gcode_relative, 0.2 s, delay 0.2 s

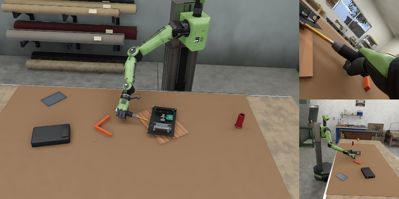R 446 -688 766, 30 -35 -89, 80 -41 43, 0, tips 35 64 103, 20 38 68, 5 37 67, -10 34 61. Base. Camera 1746 -1043 1953, -74 31 -60, 36 93 4

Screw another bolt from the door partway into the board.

G91 G1 X0.6 Y1.2 Z0.2
